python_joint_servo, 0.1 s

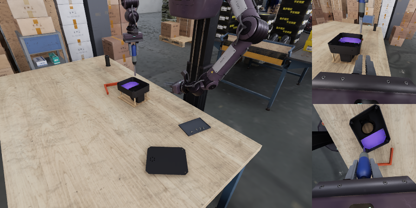R joints 102 38 -125 120 -62 -5 92, 375 -155 1046, 0 -1 -100, 97 -25 0, 30. L joints 35 50 -113 82 26 42 -139, 309 86 902, 17 -96 -22, -98 -17 0, 8. Torso joints 926. Base. Camera 962 785 1394, -53 -64 -55, -78 63 1
right.servo_j([1.784, 0.668, -2.179, 2.088, -1.077, -0.084, 1.605])
right.gripper.move(0.030)
left.servo_j([0.613, 0.878, -1.965, 1.430, 0.457, 0.725, -2.430])
left.gripper.move(0.008)
torso.move(0.926)
base.move(0.000, 0.000, 0.000)

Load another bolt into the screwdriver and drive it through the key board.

right.servo_j([1.782, 0.669, -2.180, 2.085, -1.076, -0.084, 1.602])
right.gripper.move(0.000)
left.gripper.move(0.009)
